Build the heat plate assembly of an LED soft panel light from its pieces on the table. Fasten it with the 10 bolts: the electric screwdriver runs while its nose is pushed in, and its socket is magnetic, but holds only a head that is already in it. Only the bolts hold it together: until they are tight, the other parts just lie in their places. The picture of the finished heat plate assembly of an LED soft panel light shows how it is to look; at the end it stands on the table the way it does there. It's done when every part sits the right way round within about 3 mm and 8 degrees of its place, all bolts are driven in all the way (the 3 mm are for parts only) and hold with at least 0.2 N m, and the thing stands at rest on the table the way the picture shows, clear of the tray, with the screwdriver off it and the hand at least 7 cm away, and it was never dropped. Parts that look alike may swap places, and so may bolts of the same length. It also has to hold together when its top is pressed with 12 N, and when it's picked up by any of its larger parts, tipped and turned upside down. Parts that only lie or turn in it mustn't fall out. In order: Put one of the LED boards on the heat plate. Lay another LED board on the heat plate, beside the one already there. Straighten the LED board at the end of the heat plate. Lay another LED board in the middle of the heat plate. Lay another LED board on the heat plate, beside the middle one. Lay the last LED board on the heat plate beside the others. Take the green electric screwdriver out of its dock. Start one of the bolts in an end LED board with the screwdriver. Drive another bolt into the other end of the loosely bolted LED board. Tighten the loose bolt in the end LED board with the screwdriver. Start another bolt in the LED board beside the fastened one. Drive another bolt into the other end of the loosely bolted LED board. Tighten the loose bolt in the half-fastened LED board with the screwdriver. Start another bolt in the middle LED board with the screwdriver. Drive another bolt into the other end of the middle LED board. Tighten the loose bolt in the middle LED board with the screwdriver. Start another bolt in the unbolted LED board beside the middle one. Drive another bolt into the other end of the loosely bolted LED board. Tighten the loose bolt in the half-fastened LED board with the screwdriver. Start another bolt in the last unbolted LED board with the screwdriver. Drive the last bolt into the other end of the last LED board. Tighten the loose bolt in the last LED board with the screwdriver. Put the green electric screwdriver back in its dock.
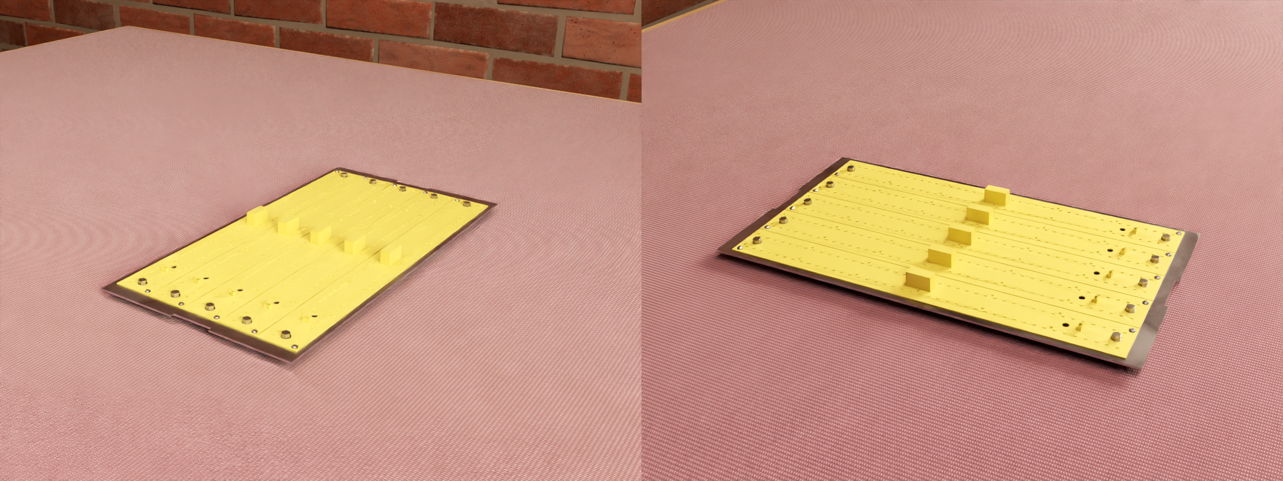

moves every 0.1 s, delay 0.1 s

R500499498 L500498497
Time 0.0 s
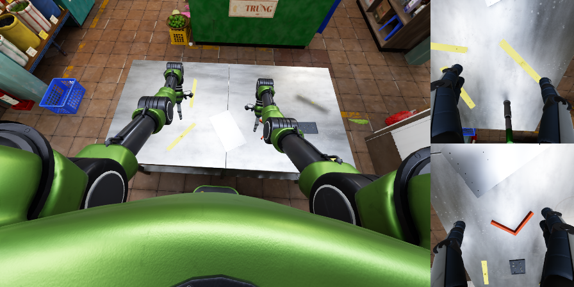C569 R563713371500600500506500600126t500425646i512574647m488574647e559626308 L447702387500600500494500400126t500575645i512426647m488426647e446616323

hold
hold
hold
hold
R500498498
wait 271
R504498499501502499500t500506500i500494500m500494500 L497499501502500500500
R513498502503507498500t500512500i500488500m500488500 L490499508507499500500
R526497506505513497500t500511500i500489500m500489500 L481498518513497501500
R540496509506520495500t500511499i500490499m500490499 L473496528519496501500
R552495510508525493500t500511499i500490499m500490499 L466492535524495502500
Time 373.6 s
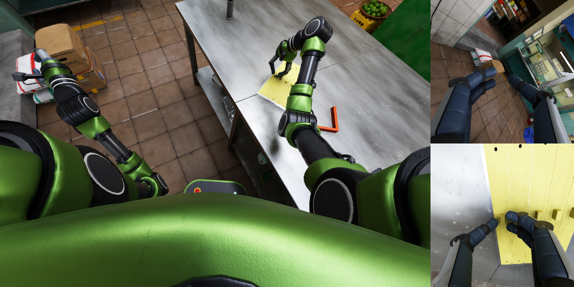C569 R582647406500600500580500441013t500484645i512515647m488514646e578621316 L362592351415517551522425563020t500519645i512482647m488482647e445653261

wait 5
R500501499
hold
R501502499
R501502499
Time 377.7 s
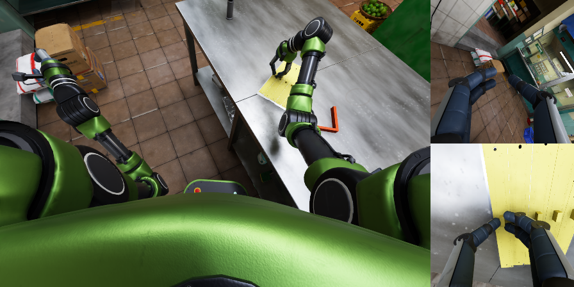C569 R582647406500600500580500441005t500489646i512511647m488510647e579621316 L362592351415517551522425563020t500519645i512482647m488482647e445653261

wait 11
R500500499
R500501499
R500502499
R500503499
R500503499
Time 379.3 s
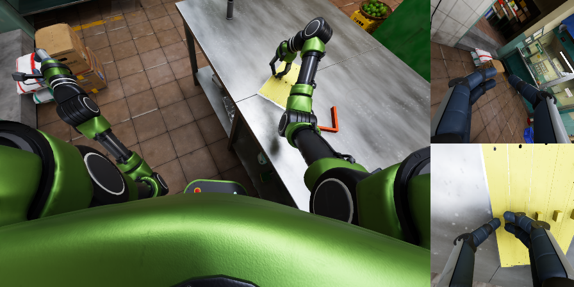C569 R582647406500600500580500441005t500489646i512511647m488510647e578621316 L362592351415517551522425563020t500519645i512482647m488482647e445653261

hold
Rt500502499
hold
hold
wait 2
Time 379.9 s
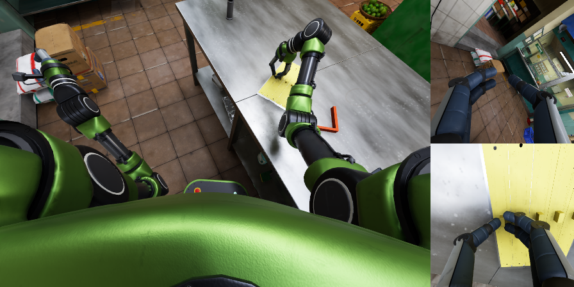C568 R582648406500600500580500441004t500489645i512510647m488510647e579621316 L362592351415517551522425563020t500519645i512482647m488482647e445653261

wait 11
R500497499
R500496499
hold
R500497500500499500500
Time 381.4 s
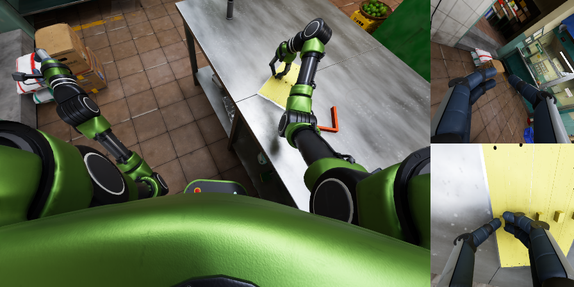C569 R582648406500600500580500441002t500490645i512509646m488509646e578621316 L362592351415517551522425563020t500519645i512482647m488482647e445653261

R500499499
R500501499
R500502499
R500502499
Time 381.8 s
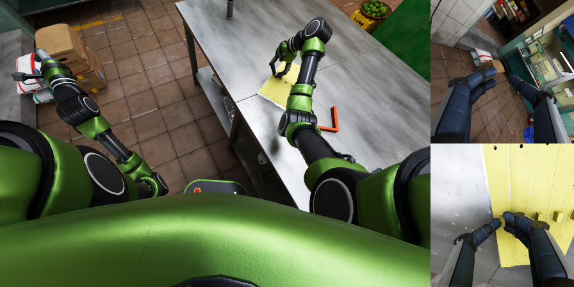C569 R582648406500600500581500441002t500490645i512509646m488509646e579621316 L362592351415517551522425563020t500519645i512482647m488482647e445653261

hold
hold
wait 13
R500498499
R500496499
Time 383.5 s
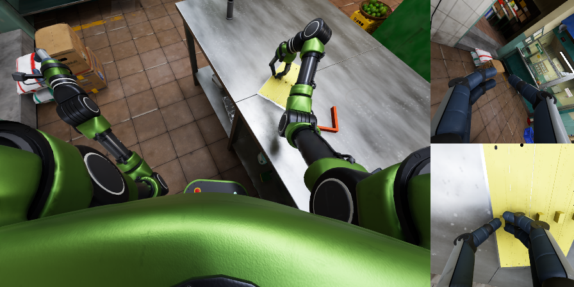C569 R582648406500600500581500441002t500490645i512509646m488509646e578621316 L362592351415517551522425563020t500519645i512482647m488482647e445653261

hold
R500497500500499500500
R501500500
R501501500
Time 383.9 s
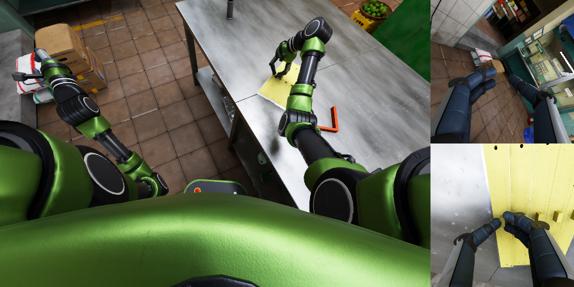C569 R582647406500600500581500441002t500490645i512509646m488509646e579621316 L362592351415517551522425563020t500519645i512482647m488482647e445653261

R501502499
R501502499
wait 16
R500501499t500498500i500502500m500502500
R499500499t500494500i500506500m500506500
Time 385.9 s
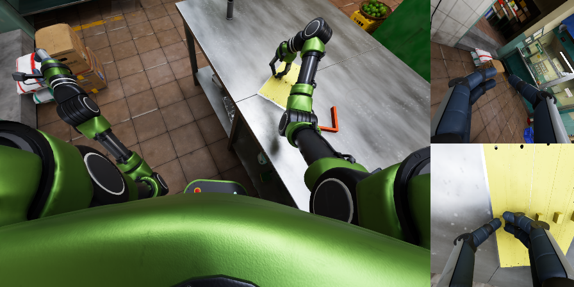C568 R582648407500600500581500442002t500490645i512509646m488509646e579620317 L362592351415517551522425563020t500519645i512482647m488482647e445653261

Rt500492501i500508501m500508501
R500499499t500492501i500508501m500508501
Rt500494501i500506501m500506501
Rt500498500i500503500
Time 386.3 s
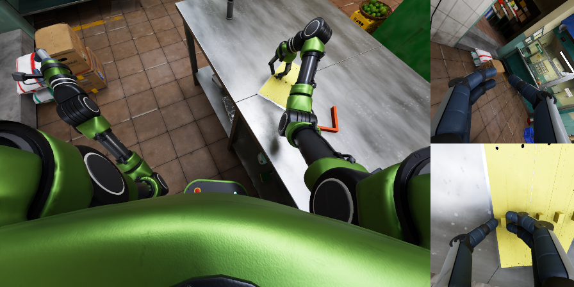C569 R582648406500600500581500442015t500483645i512515646m488515646e579621317 L362592351415517551522425563020t500519645i512482647m488482647e445653261

Ri500501500m500501500
hold
hold
R500495500
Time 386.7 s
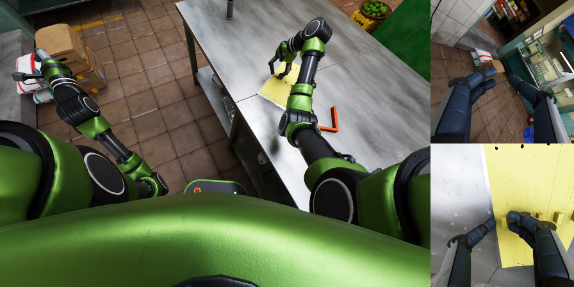C569 R582648406500600500581500442019t500481645i512518646m488517647e579620317 L362592351415517551522425563020t500519645i512482647m488482647e445653261

R501486500
R505481505
R510481512500501500500
R516486520
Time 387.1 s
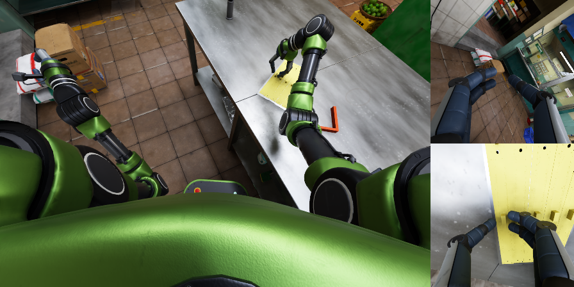C569 R583645407500600500581500442019t500481645i512518646m488517647e579619318 L362592351415517551522425563020t500519645i512482647m488482647e445653261

R520490525
R521493526
R520495525
R518496522
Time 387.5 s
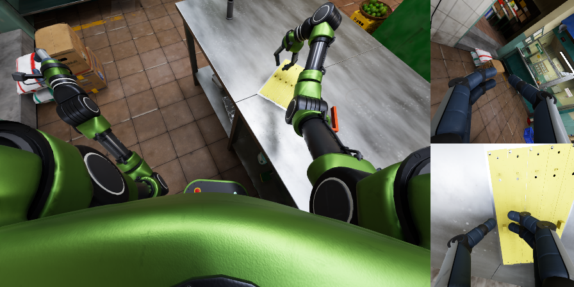C569 R588641415500600499581500441019t500481645i512518646m488517647e582609324 L362592351416517551522425563020t500519645i512482647m488482647e445653261

R516495519501501500500
R512496513
R507497507
hold
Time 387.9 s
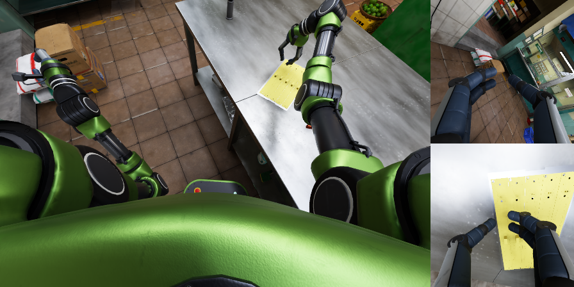C569 R594640422500600499581500441019t500481645i512518646m488517647e586598329 L362592351415517551522425563020t500519645i512482647m488482647e445653261

hold
hold
hold
hold
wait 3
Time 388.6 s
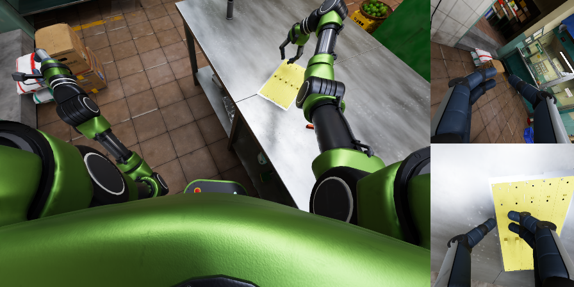C569 R595640423500600500580500441019t500481645i512518646m488517647e586597330 L362592351415517551522425563020t500519645i512482647m488482647e445653261

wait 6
R499499498t500502500i500498500m500498500
R495500493t500506498i500496499m500496499
R489501485t500516493i500488495m500488495
R483502477t500525487i500480491m500480491
R480503472500499500500t500519490i500484493m500484493
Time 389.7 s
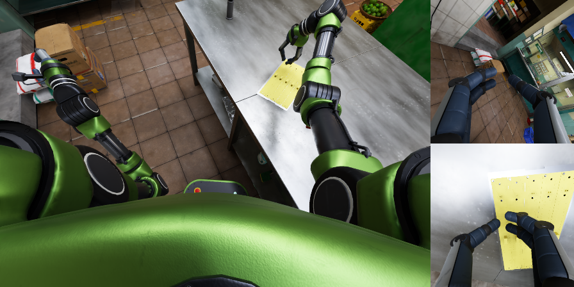C569 R592640420500600500580500441000t500492641i512510644m488509644e585600328 L362592351415517551522425563020t500519645i512482647m488482647e444653261

R479503471t500487507i500508505m500509505
R479504471t500485508
R481507474i500509504m500509504
R483510477
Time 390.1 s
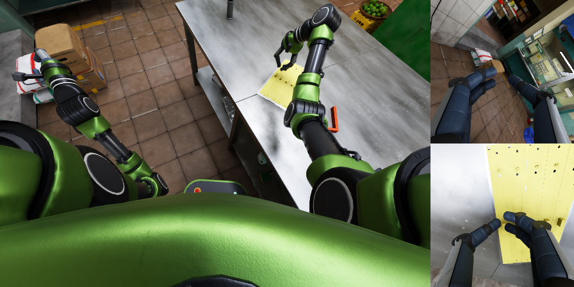C569 R586641411500600501581500441008t500487645i512512646m488512646e581613322 L362592351415517551522425563020t500519645i512482647m488482647e445653261

R489514484
R494515491
R498512496
R500506499
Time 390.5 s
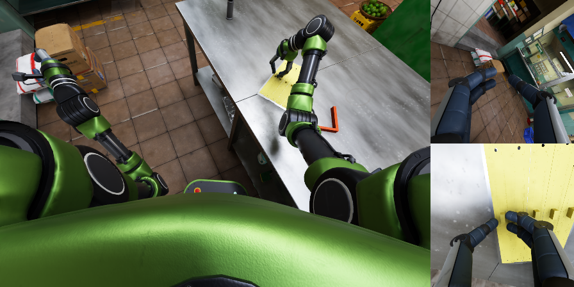C569 R582646406500600500581500441013t500484646i512514647m488514647e579620317 L362592351415517551522425563020t500519645i512482647m488482647e445653261

hold
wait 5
R500500499
R501501499
R501502499
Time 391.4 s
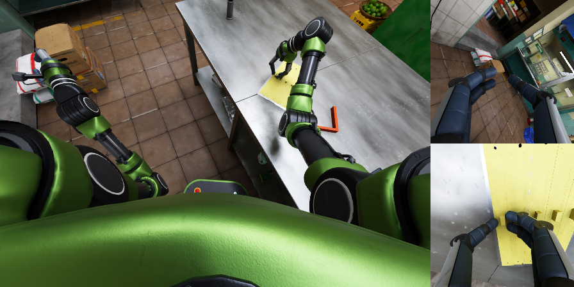C569 R582647406500600500581500441013t500484646i512514647m488514647e579621316 L362592351415517551522425563020t500519645i512482647m488482647e445653261

R501503499
R500503499
R500499499
Rm500501500
hold
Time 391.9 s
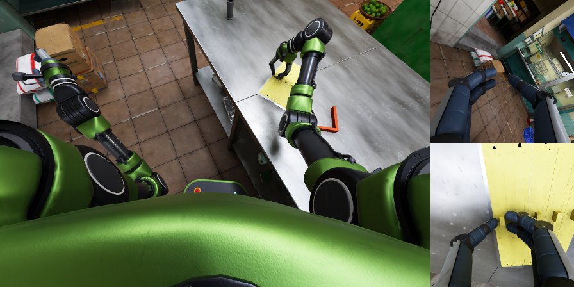C568 R582648406500600500581500441013t500484646i512514646m488514646e579621316 L362592351415517551522425563020t500519645i512482647m488482647e445653261

hold
hold
hold
hold
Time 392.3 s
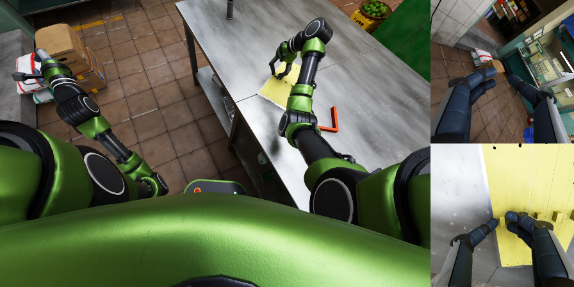C569 R582648406500600500581500441013t500484646i512514647m488515646e579621316 L362592351415517551522425563020t500519645i512482647m488482647e445653261

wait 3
R500498499t500505500i500495500m500495500
hold
Rt500505500i500495500m500495500
Rt500505500i500495500m500495500
Rt500506500i500494500m500495500
